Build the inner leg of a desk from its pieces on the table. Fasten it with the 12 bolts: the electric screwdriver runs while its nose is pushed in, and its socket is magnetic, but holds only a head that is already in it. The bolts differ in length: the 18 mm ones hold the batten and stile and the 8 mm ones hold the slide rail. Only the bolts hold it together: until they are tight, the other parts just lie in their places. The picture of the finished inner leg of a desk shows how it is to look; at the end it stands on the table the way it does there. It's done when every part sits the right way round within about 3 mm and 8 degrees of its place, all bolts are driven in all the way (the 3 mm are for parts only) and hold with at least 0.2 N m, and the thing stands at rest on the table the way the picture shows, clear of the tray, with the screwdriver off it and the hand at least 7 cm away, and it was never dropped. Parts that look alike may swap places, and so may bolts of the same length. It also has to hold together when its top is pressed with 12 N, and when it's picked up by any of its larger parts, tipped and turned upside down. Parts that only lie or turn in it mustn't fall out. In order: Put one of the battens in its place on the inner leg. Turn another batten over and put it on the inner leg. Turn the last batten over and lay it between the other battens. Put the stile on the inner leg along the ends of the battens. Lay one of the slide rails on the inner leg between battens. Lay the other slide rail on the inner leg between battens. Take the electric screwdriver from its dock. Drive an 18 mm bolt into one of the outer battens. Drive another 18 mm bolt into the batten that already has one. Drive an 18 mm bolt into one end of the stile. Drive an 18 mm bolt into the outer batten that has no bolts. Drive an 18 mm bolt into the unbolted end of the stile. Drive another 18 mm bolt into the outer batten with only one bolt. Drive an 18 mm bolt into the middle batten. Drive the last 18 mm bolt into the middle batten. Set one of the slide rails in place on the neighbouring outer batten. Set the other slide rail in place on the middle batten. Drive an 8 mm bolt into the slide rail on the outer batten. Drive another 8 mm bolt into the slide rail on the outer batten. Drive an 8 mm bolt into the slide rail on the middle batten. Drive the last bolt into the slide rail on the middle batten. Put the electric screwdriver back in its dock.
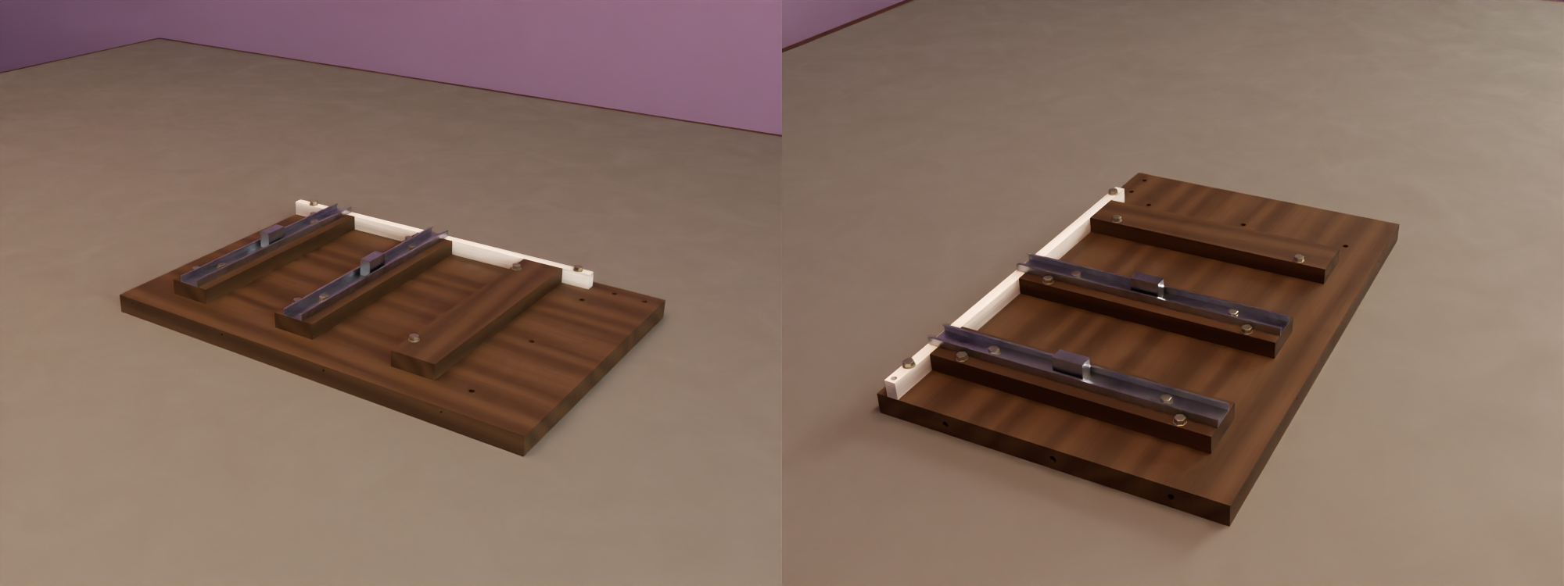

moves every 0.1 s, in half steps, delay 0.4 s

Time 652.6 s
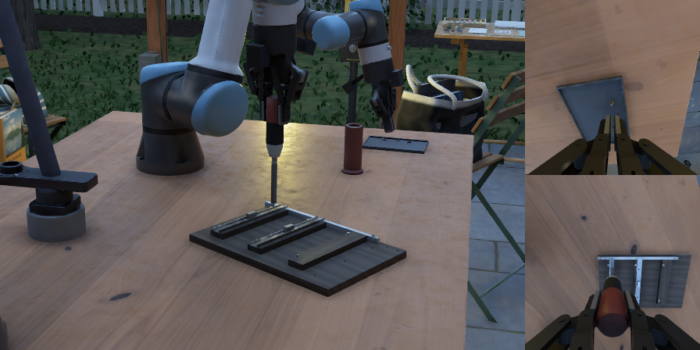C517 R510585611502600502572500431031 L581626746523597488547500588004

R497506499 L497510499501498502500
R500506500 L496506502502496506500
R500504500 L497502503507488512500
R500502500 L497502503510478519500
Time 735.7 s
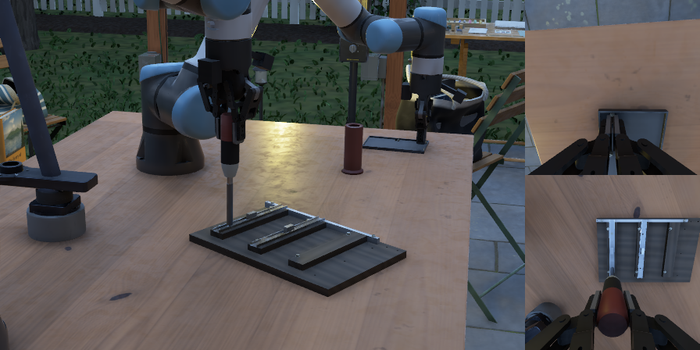C517 R491588591501600502572500431031 L600632741499600500470500405001

hold
hold
hold
hold
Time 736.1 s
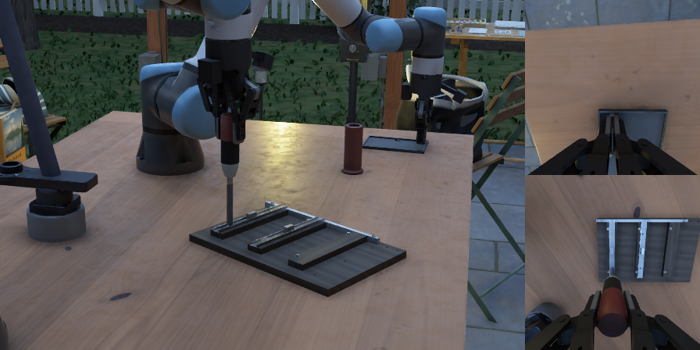C517 R491588591501600502572500431031 L600632741499600500470500405001

hold
hold
hold
hold
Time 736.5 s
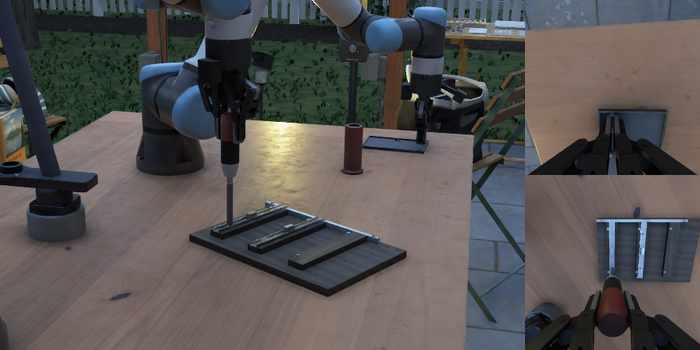C517 R491588591501600502572500431031 L600632741499600500470500405001

hold
hold
hold
hold
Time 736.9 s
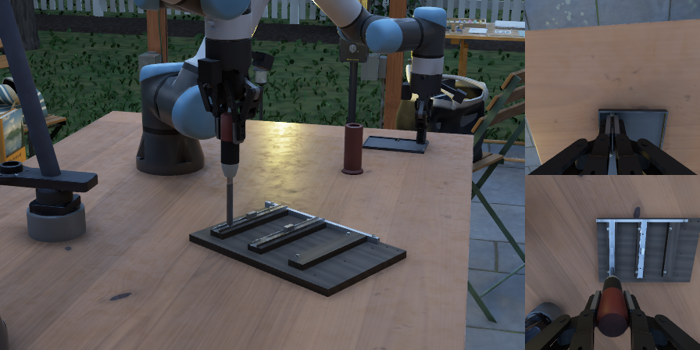C517 R491588591501600502572500431031 L600632741499600500470500405001

hold
hold
R500498500
R500496500
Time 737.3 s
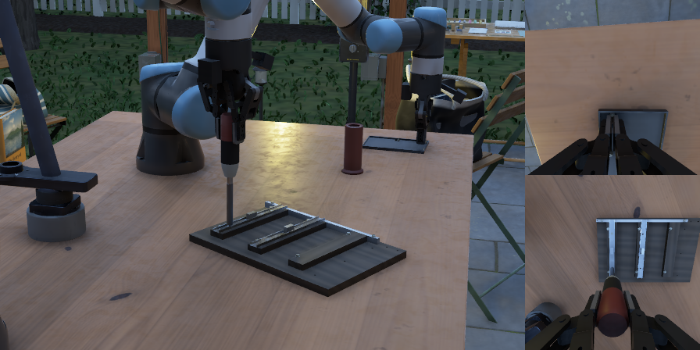C517 R491588591501600502572500431031 L600632741499600500470500405001

R502494499
hold
hold
hold
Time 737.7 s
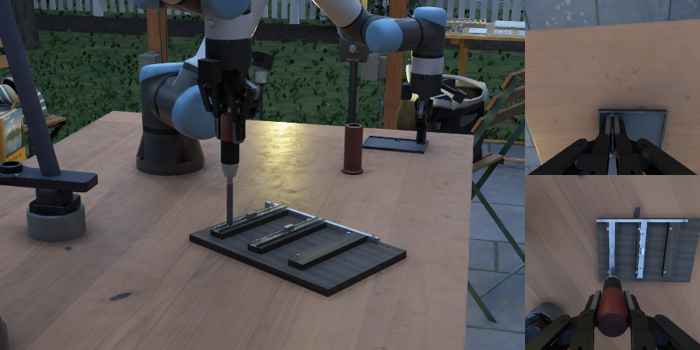C517 R490588591501600502572500431031 L600632741499600500470500405001

hold
hold
hold
hold
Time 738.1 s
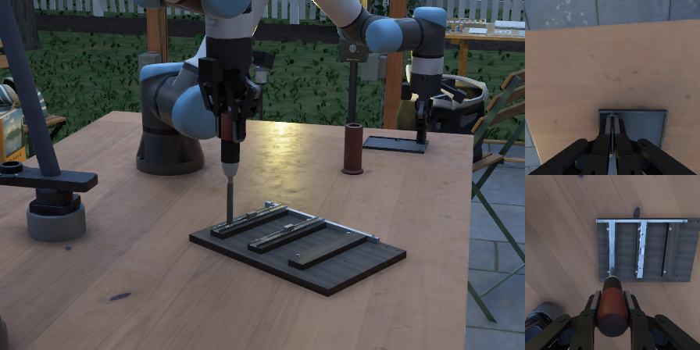C517 R491588591501600502572500431031 L600632741499600500470500405001

R500498500499500498500
hold
hold
hold
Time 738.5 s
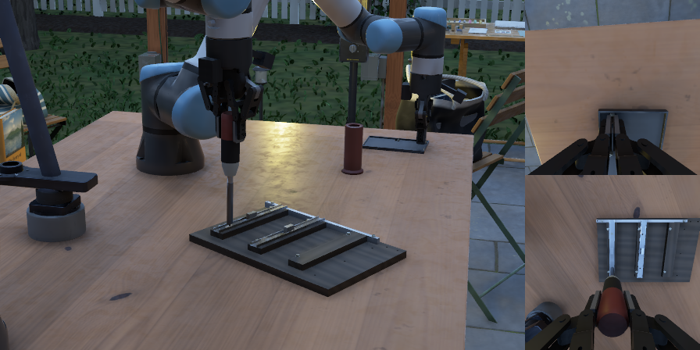C517 R491588591501600502572500431031 L600632741499600500470500405001

hold
hold
hold
hold
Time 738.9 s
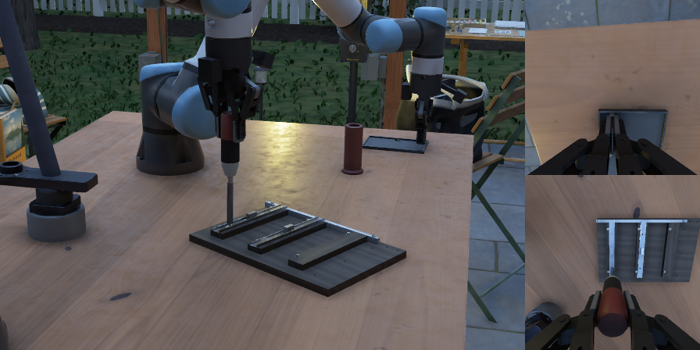C517 R491588591501600502572500431031 L600632741499600500470500405001

hold
R500498500
hold
R501498502
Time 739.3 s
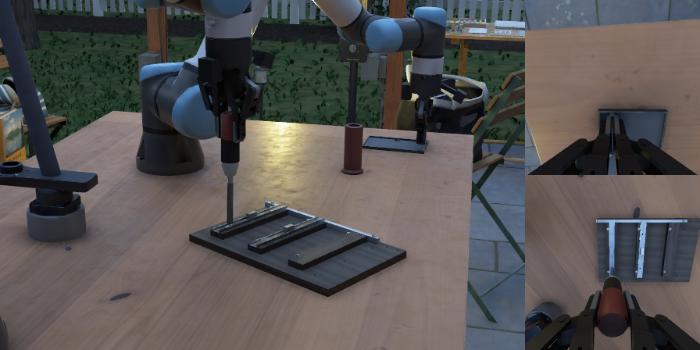C517 R491588591501600502572500431031 L600632741499600500470500405001

hold
R498498501
R498500501
R500502500
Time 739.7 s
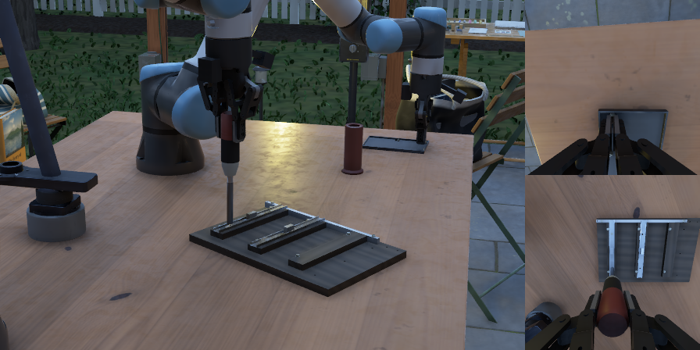C517 R491587591501600502572500431031 L600632741499600500470500405001

R502504499
hold
R500502500
hold
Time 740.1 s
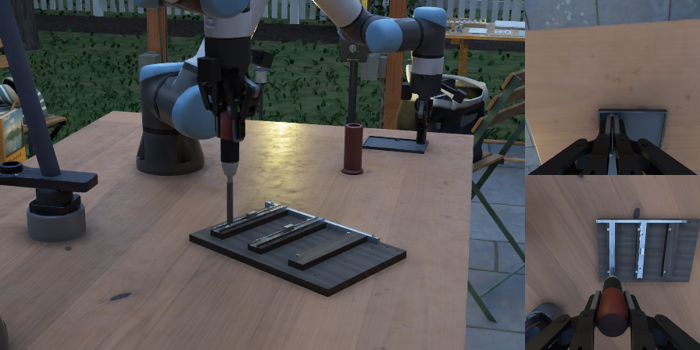C517 R490588591502600501572500431031 L600632741499600500470500405001

hold
hold
hold
hold
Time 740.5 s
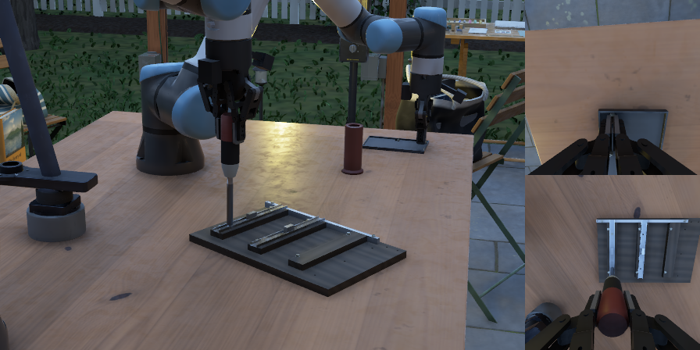C517 R491588591501600502572500431031 L600632741499600500470500405001

hold
hold
hold
hold
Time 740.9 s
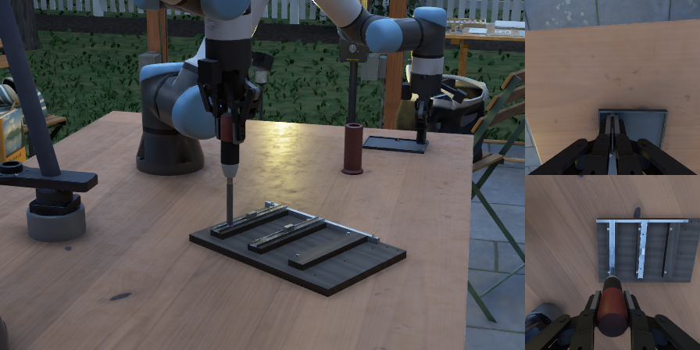C517 R490588591501600502572500431031 L600632741499600500470500405001

hold
hold
hold
hold
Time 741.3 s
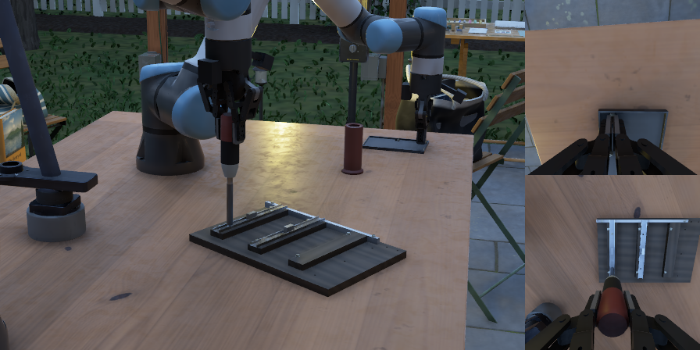C517 R490588591501600502572500431031 L600632741499600500470500405001

hold
hold
hold
hold
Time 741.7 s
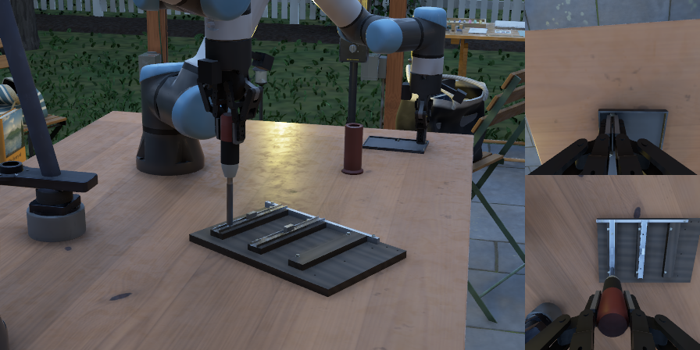C517 R490588591501600502572500431031 L600632741499600500470500405001

hold
hold
hold
hold
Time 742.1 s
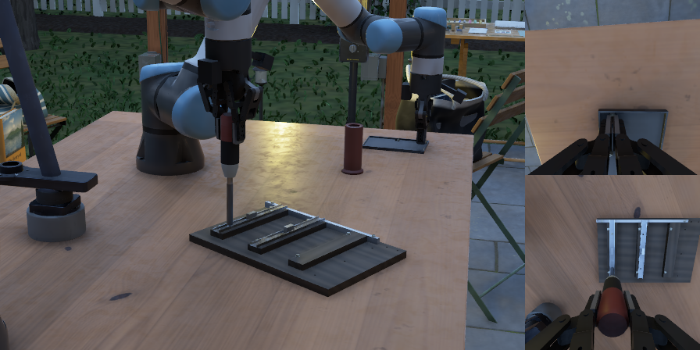C517 R490588591501600502572500431031 L600632741499600500470500405001

hold
hold
hold
hold
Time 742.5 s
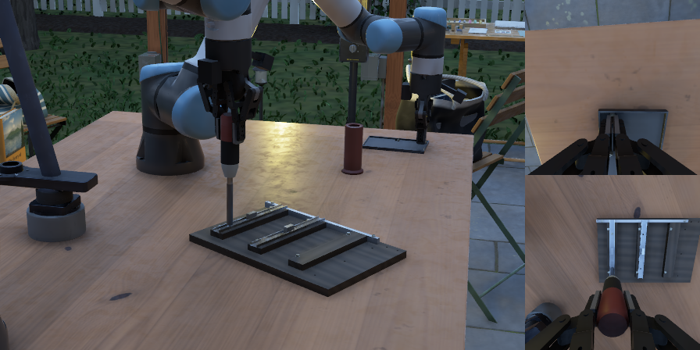C517 R490588591501600502572500431031 L600632741499600500470500405001

hold
hold
hold
hold
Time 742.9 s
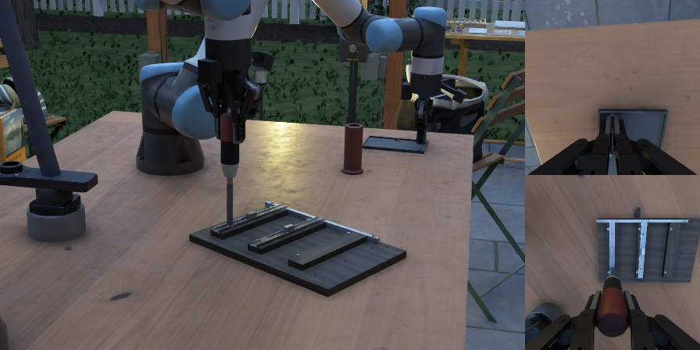C517 R490588591501600502572500431031 L600632741499600500470500405001

hold
hold
hold
hold
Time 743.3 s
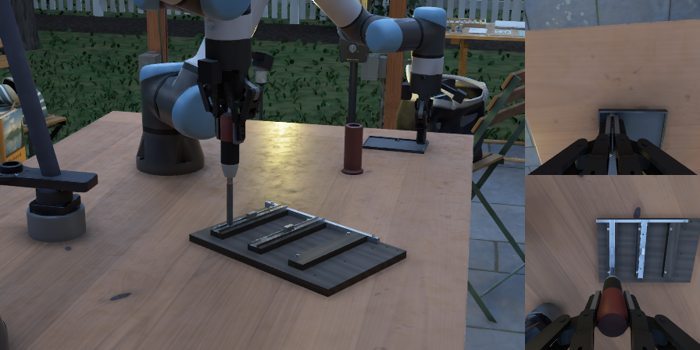C517 R490588591501600502572500431031 L600632741499600500470500405001

hold
hold
hold
hold
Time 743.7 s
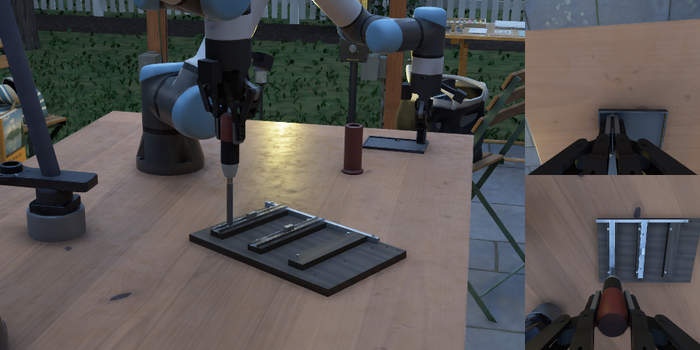C517 R490588591501600502572500431031 L600632741499600500470500405001

hold
hold
hold
hold
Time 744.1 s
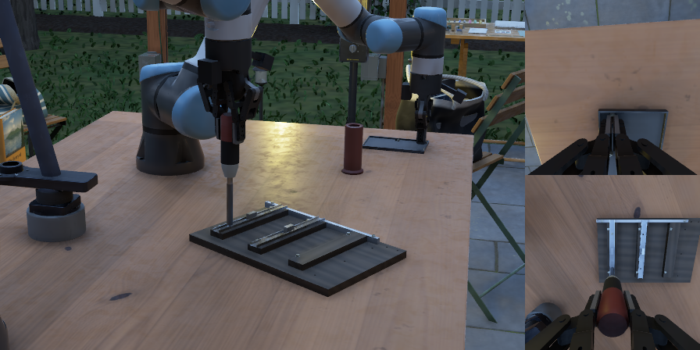C517 R490588591501600502572500431031 L600632741499600500470500405001

hold
hold
hold
hold
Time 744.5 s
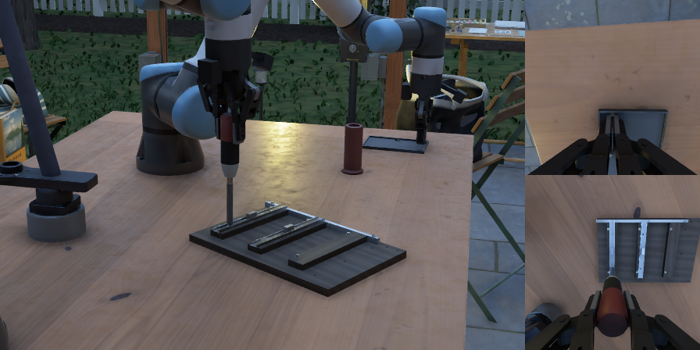C517 R490588591501600502572500431031 L600632741499600500470500405001

hold
hold
hold
hold
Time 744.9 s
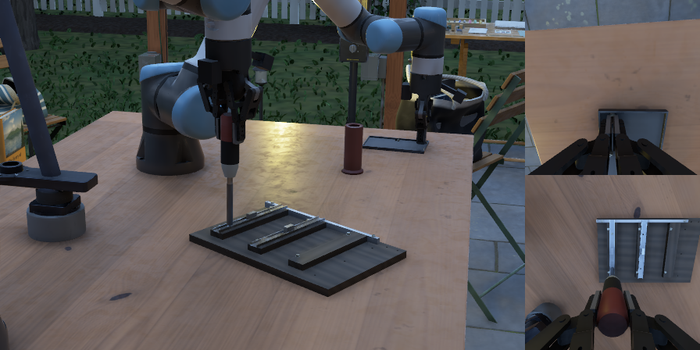C517 R490588591501600502572500431031 L600632741499600500470500405001

hold
hold
hold
hold
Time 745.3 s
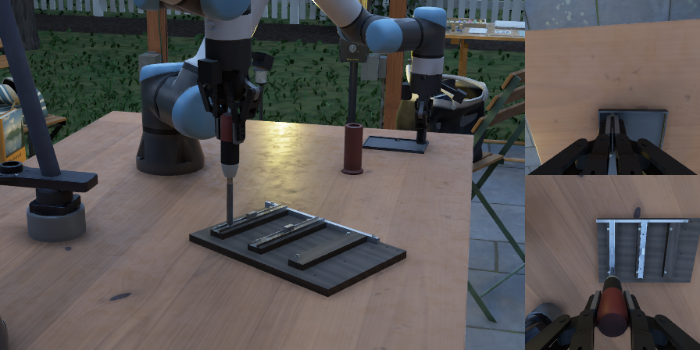C517 R490588591501600502572500431031 L600632741499600500470500405001

hold
hold
hold
L502500499
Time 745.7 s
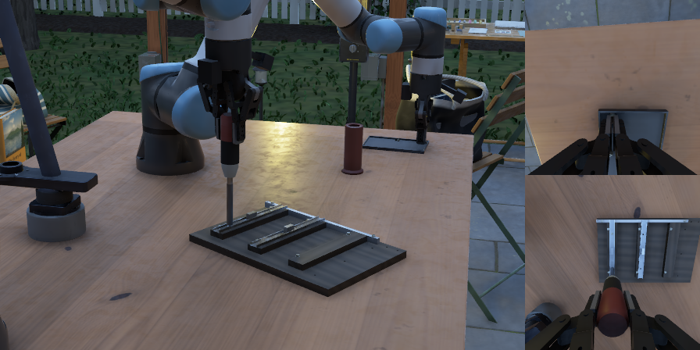C517 R490588591501600502572500431031 L600632741499600500470500405001

hold
L499500498
hold
hold
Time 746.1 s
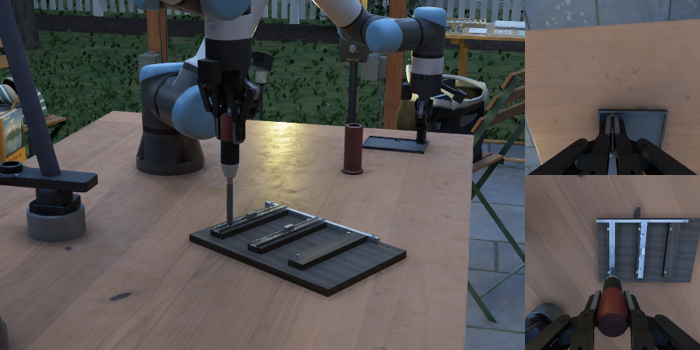C517 R490588591501600502572500431031 L600632741499600500470500405001

hold
L498500501
hold
L499500503
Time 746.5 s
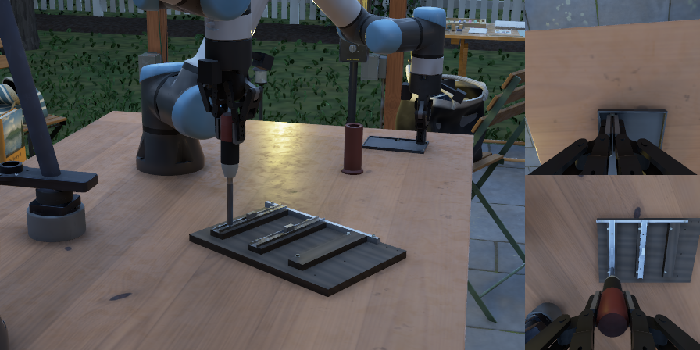C517 R490588591501600502572500431031 L600632740500600500470500405001

hold
L500498500
L501494497
L502484499
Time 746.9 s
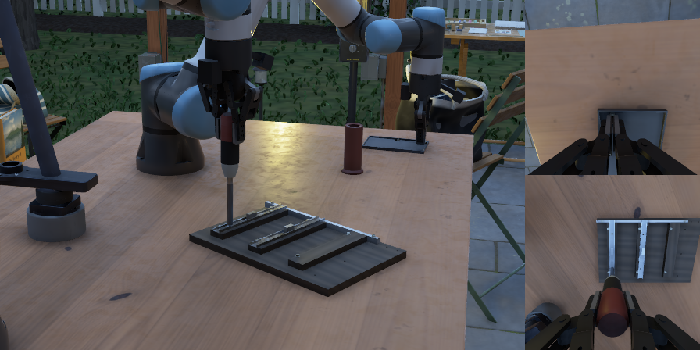C517 R490588591501600502572500431031 L600632740500600500470500405001

L500474500
R500502500 L496460495500502500500
R500506500 L492450486499506503500
R499510498 L484456463497516503500
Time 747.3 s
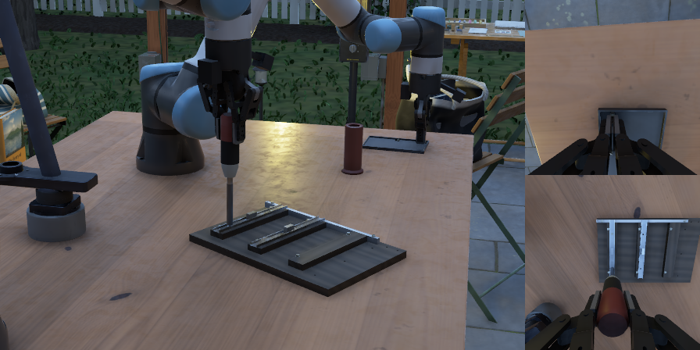C517 R490588591501600502572500431031 L600631740500600500470500405001

R499514498 L471472438496526506500
L464486420496534506500
R502510499 L461492408493538505500
L457496405492538506500
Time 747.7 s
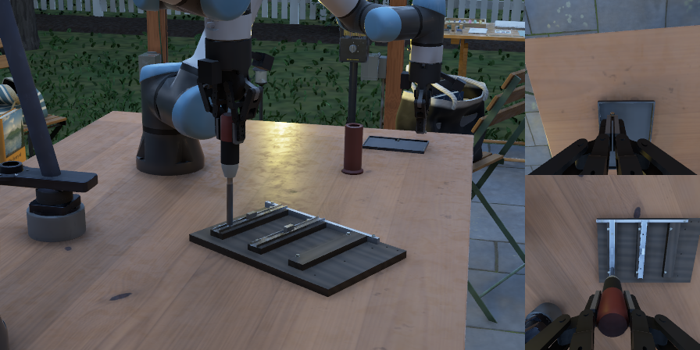C517 R490588591501600502572500431031 L599623739499600500468500405001

L457496405492540508500
L459494404492540506500
R500510500 L458494403490538507500
L457496401489540505500
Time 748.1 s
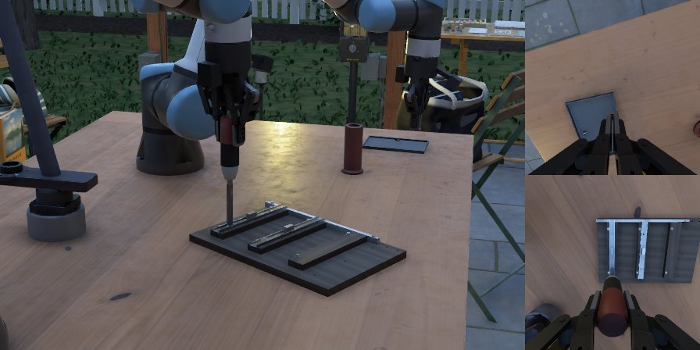C517 R490589591501600502572500431031 L592619723496600497446495416001

R499510498 L460498406489540505500
L458498403489540505500
R501510497 L457496405489538505500
L457496405486538504500
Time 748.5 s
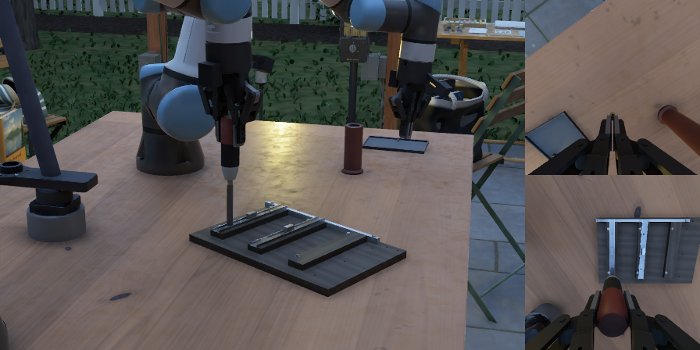C517 R491589591501600502572500431031 L583618701490599494424488436001

L458496403486538504500
R500510500 L458494403486538502500
L456496403486538502500
L457496405486538502500
